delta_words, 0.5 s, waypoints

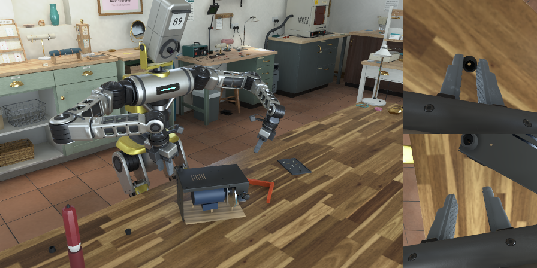R -124 594 1118, 10 96 26, 80 8 -60, 34. L 264 696 1518, -35 93 9, 37 5 93, 19. Base. Camera 1531, 0 38 93, 100 0 0

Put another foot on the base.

R left 145 down 70 near 109 tipnear 10 cw 24 tipleft 14 L left 71 up 65 near 158 tipnear 1 ccw 8 tipleft 2 close 19 B500500500
